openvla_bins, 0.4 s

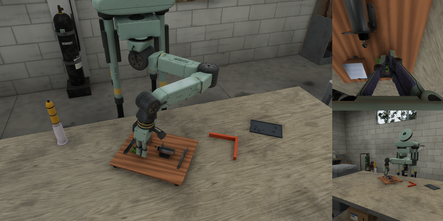R -98 170 1018, -14 79 59, -39 51 -77, 6. Base. Camera 779, -1 -81 -58

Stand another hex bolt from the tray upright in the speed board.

129 128 127 127 126 131 0 128 128 128
